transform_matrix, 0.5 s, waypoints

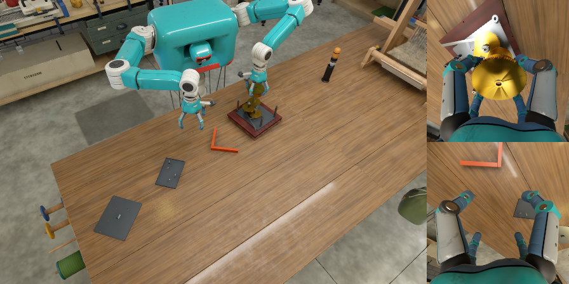R 501 -196 960, 0 0 -100, 28 -96 0, 102, tips 0 -58 124, 58 0 123, 0 58 123, -57 0 123. L 411 172 927, 1 -1 -100, -85 -52 -1, 71, tips 0 46 123, 40 0 123, 0 -39 122, -41 0 123. Base. Camera 1280 -445 1845, -56 25 -79, 40 92 0
right matrix: 0.960 0.280 -0.002 0.501 0.280 -0.960 0.001 -0.196 -0.002 -0.002 -1.000 0.960; gripper: 0.102; thumb: 0.000 -0.058 0.124; index: 0.058 0.000 0.123; middle: 0.000 0.058 0.123; ring: -0.057 0.000 0.123
left matrix: 0.522 -0.853 0.014 0.411 -0.853 -0.522 -0.005 0.172 0.012 -0.009 -1.000 0.927; gripper: 0.071; thumb: 0.000 0.046 0.123; index: 0.040 0.000 0.123; middle: 0.000 -0.039 0.122; ring: -0.041 0.000 0.123
base: 0.000 0.000 0.000

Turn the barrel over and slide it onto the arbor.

right matrix: 0.960 0.280 -0.001 0.501 0.280 -0.960 0.003 -0.196 0.000 -0.003 -1.000 0.960
left matrix: 0.065 -0.998 0.016 0.409 -0.998 -0.065 -0.004 0.175 0.005 -0.016 -1.000 0.910; gripper: 0.056; thumb: 0.000 0.039 0.123; index: 0.025 -0.001 0.120; middle: 0.002 -0.025 0.119; ring: -0.027 -0.001 0.121
